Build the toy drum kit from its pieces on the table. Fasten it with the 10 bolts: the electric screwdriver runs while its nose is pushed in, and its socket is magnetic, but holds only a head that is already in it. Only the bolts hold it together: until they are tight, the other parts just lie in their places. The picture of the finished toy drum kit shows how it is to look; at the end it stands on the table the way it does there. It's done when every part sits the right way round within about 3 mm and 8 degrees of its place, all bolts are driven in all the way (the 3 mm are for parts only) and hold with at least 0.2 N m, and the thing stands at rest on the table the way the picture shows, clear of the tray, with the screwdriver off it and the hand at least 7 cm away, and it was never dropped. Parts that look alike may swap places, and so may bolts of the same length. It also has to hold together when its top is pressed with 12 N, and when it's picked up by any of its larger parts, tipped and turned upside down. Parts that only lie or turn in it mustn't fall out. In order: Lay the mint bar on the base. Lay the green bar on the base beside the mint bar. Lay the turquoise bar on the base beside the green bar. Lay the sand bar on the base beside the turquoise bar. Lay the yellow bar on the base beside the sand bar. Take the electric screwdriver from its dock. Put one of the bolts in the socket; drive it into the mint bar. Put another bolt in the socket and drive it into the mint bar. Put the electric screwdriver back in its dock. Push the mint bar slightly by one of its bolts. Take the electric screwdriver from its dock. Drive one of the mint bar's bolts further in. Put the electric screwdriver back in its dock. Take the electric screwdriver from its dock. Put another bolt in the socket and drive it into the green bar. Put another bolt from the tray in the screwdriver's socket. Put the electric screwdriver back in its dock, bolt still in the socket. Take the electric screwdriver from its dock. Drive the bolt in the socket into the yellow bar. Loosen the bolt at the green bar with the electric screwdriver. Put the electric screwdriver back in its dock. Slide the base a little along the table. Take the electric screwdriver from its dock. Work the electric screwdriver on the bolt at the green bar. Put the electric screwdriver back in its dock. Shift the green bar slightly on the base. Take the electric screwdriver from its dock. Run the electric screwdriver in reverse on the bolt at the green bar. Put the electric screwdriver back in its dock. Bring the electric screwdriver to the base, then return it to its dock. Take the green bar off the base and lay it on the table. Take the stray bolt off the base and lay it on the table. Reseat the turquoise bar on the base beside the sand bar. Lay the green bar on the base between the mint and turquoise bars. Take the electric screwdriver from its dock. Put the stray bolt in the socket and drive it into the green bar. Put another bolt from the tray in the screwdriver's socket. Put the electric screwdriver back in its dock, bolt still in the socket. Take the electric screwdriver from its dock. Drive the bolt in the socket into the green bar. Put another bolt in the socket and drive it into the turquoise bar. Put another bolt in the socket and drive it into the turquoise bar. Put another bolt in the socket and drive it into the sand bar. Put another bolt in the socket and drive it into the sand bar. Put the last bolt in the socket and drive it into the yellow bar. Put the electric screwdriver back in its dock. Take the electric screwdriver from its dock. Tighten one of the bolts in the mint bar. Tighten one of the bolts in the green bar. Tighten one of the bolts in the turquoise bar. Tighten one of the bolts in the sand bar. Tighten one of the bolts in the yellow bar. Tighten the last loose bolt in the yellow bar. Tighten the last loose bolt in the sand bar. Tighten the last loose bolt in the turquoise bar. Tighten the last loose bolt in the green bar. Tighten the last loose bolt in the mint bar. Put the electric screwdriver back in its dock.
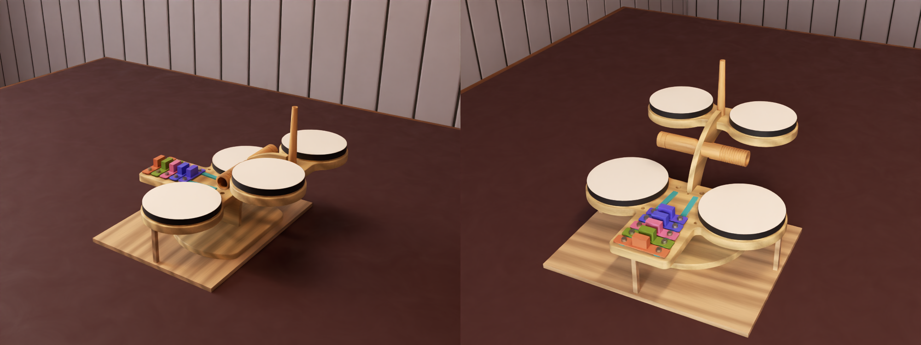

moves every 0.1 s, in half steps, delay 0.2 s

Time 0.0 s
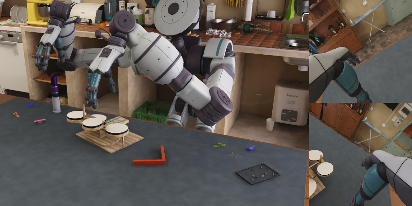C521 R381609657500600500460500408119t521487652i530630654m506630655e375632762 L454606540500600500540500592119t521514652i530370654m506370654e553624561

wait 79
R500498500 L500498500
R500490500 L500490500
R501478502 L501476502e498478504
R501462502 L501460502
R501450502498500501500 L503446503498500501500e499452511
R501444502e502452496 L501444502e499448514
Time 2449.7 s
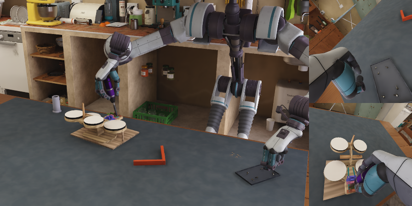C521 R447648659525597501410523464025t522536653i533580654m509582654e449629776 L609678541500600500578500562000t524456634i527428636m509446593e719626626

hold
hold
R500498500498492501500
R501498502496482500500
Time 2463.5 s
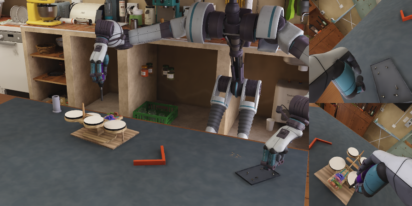C521 R429633674503600501461502408025t522536653i533580654m509582654e451613805 L609678541500600500578500562000t524456634i527428636m509446593e719626626

R412492564503532501500
R406494565503532501500
R406498561501532502500
R407500558501532502500
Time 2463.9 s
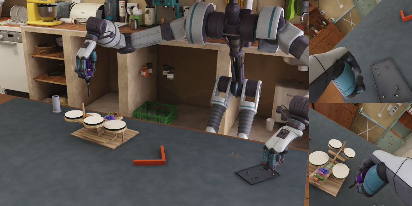C521 R411631687504600501441503419025t522536653i533580654m509582654e455620809 L609678541500600500578500562000t524456634i527428636m509446593e719626626

R409500559501534502500
R410500560501534502500
R414502558501532502500
R417504552504530502500
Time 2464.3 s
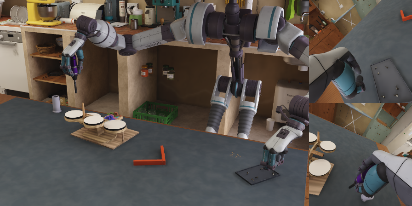C521 R392632699504600499424503435025t522536653i533580654m509582654e456623810 L609678540500600500578500562000t524456634i527428636m509446593e719626626

R419506548504530502500
R417506549501530502500
R424506547501528502500
R436504542501524502500
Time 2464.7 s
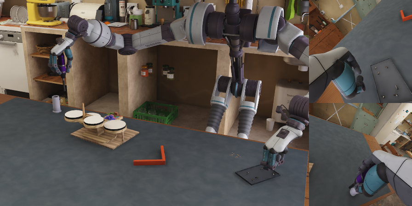C521 R372634711504600499411503455025t522536653i533580654m509582654e456621810 L609678540500600500578500562000t524456634i527428636m509446593e719626626

R453502531501518502500
R472502520501512502500
R487500510
R495500503
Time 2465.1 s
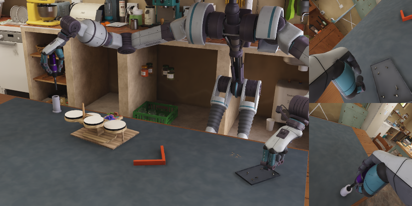C521 R364635717504600499406504466025t522536653i533580654m509582654e455619810 L609678541500600500578500562000t524456634i527428636m509446593e719626626

R498498501
hold
hold
hold
hold
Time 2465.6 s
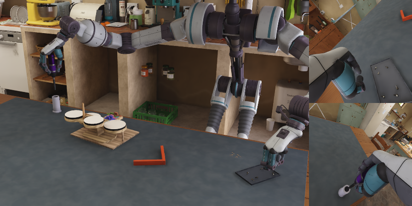C521 R363635717504600500406503466025t522536653i533580654m509582654e455619810 L609678541500600500578500562000t524456634i527428636m509446593e719626626

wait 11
R502500499
R502508499
R502518499
R501528502e506512506
R499536503
R499544503
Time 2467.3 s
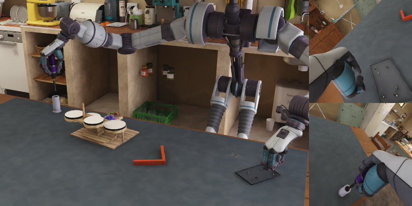C521 R363638717504600500406503466025t522536653i533580654m509582654e456621810 L609678541500600500578500562000t524456634i527428636m509446593e719626626

R498550501
R498558501
R500556500
R503552501
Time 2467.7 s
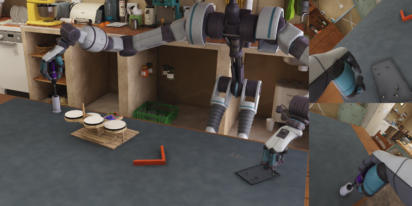C521 R363648717504600500406503466025t522536653i533580654m509582654e458626811 L609678541500600500578500563000t524456634i527428636m509446593e719626626

R502538499
R502526499
R501514497
R502506499
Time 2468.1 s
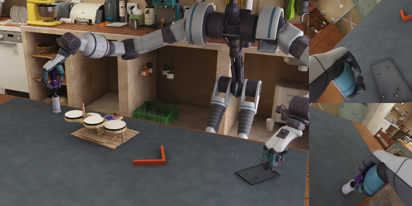C521 R363658717504600500406503466025t522536653i533580654m509582654e460630811 L609678541500600500578500562000t524456634i527428636m509446593e719626626

hold
hold
hold
hold
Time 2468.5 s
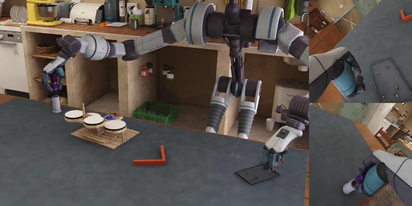C521 R363660717504600500406503466025t522536653i533580654m509582654e460631811 L609678541500600500578500562000t524456634i527428636m509446593e719626626

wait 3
R500498500
R500500500
R500504500
R500508500
R500512500
R500514500
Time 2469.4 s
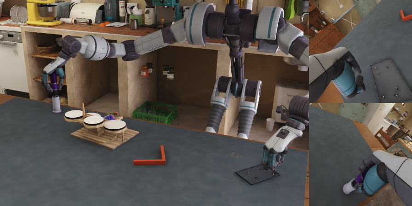C521 R363661717503600500406503466025t522536653i533580654m509582654e460631811 L609678541500600500578500562000t524456634i527428636m509446593e719626626

R500512500
R500508500
R502504499498500501500
hold
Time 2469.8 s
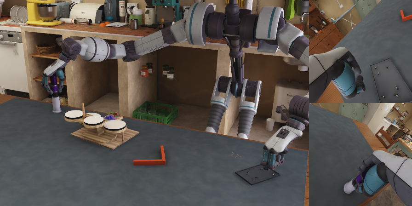C521 R363664717504600500406503466025t522536653i533580654m509582654e461632811 L609678541500600500578500562000t524456634i527428636m509446593e719626626

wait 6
R500498500t502526492
R500500500
hold
R501500502
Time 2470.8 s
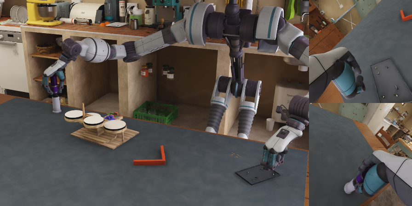C521 R363665717503600499406503466025t522536653i533580654m509582654e461633811 L609678541500600500578500562000t524456634i527428636m509446593e719626626

hold
hold
Rt502525492
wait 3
R500500500t501518495i499492498m500492497
Rt500505499i500498499m500497499
R501498502t500499500i500501500m500501500
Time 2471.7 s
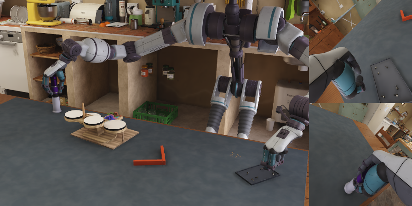C521 R363665717503600499406503466025t522535653i534580654m509582654e461633811 L609678541500600500578500562000t524456634i527428636m509446593e719626626

hold
Ri499501500
Rt500499500m500501500
Rt500497500i500503500m500503500
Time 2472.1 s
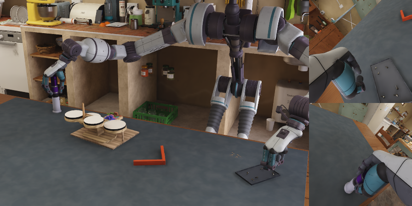C521 R363665717503600499406503466030t522533653i533582654m509584654e462633811 L609678541500600500578500562000t524456634i527428636m509446593e719626626

Rt500492500i500508500m500508500
Rt500490500i500512500m500511500
Rt499489500i500512500m500511500
Rt499489500i500510500m500510500
Rm500506500
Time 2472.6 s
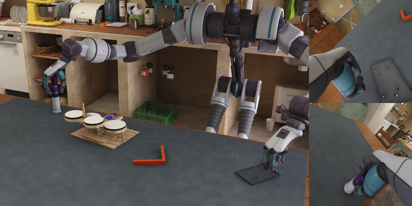C521 R363665717503600499406503466051t522523653i533594654m509595654e461633811 L609678541500600500578500562000t524456634i527428636m509446593e719626626

Rt500496500m500502500
hold
hold
hold
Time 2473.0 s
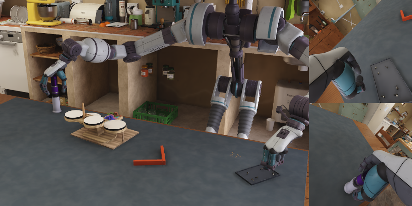C521 R363665717503600499406503466064t521516653i533600654m509601654e461633811 L609678541500600500578500562000t524456634i527428636m509446593e719626626

hold
hold
R499500498
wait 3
R502496499
R502490499
R502480499
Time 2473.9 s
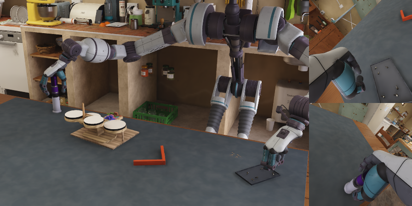C521 R363665717503600499406503466064t521516653i533600654m509601654e461633811 L609678541500600500578500562000t524456634i527428636m509446593e719626626

R500464500
R499450498e487472501
R497440499
R496434500
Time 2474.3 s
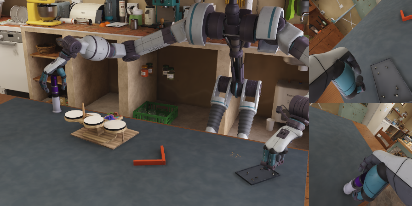C521 R363656717503600499406503466064t521516653i533600654m509601654e460630811 L609678541500600500578500562000t524456634i527428636m509446593e719626626

R498432501
R498428501t500498500i500502500m500501500
R501430502t500497500i500503500m500503500
R504434502
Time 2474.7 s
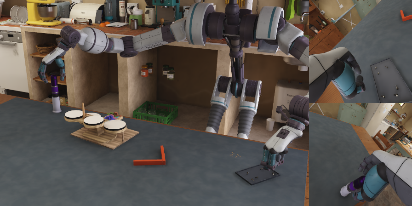C521 R363644717503600499406502466065t521515653i533600654m509601654e457624810 L609678541500600500578500563000t524456634i527428636m509446593e719626626

R501440502
R500448500
R499458498
R500474500
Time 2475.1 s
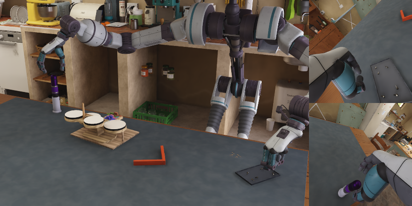C521 R363631717503600499406502466070t521513653i533603654m509603654e454618810 L609678541500600500578500563000t524456634i527428636m509446593e719626626

R500488500
hold
hold
hold
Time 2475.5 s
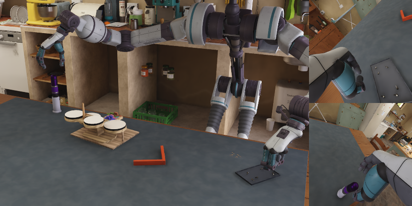C521 R363628717503600499406503466070t521513653i533603654m509603654e453616809 L609678541500600500578500562000t524456634i527428636m509446593e719626626

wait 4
Re501512490
Re502528480
Re502538473
R500504500e502542468
Re502540466
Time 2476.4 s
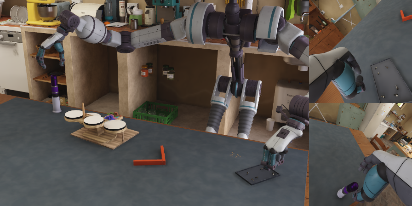C521 R363627717503600499406503466070t521513653i533603654m509603654e454621806 L609678541500600500578500563000t524456634i527428636m509446593e719626626

Re504538465
Re503530470
hold
hold
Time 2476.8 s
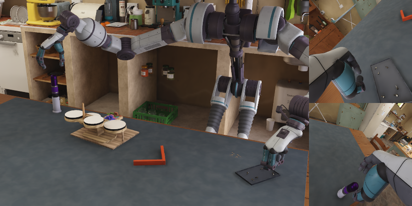C521 R363627717503600499406503466070t521513653i533603654m509603654e454629799 L609678541500600500578500563000t524456634i527428636m509446593e719626626

hold
hold
hold
hold
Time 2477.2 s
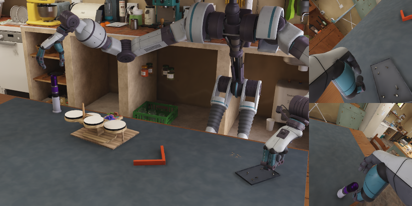C521 R363628717503600499406503466070t521513653i533603654m509603654e454629799 L609678541500600500578500563000t524456634i527428636m509446593e719626626

hold
Rt500498500i499503501m499498500
Rt500492501i497510502m498481492
Rt500483500i493515501m498461472
Rt501481499i493520498m499459452
Rt500482498i492514498m501474452
Rt500489498i495509497m501490474
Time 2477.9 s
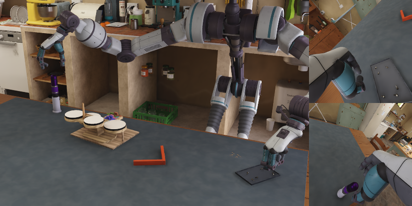C521 R363628717503600499406503466073t521500654i528617656m507571634e454629799 L609678541500600500578500563000t524456634i527428636m509446593e719626626

Rm501497491
Rm500500495
Rm500500495
hold
